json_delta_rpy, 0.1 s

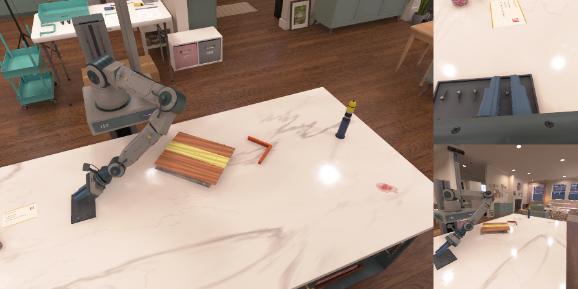R 404 -247 34, -5 -86 -50, -100 6 0, 12. Base. Camera 1300 31 1047, -66 26 -70, 38 92 -1

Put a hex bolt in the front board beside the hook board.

{}
